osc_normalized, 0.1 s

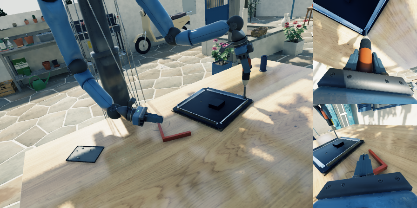R 493 33 836, 62 75 -23, 77 -64 1, 2. L 562 517 952, 25 17 -95, -53 85 2, 39. Base. Camera 1183 -272 1342, -80 35 -49, 47 87 -16

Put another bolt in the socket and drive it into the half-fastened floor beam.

[0.000, 0.000, 0.000, 0.000, 0.000, 0.000, 0.89, 0.000, 0.000, 0.034, 0.000, 0.000, 0.000, 0.37, 0.000, 0.000, 0.000]
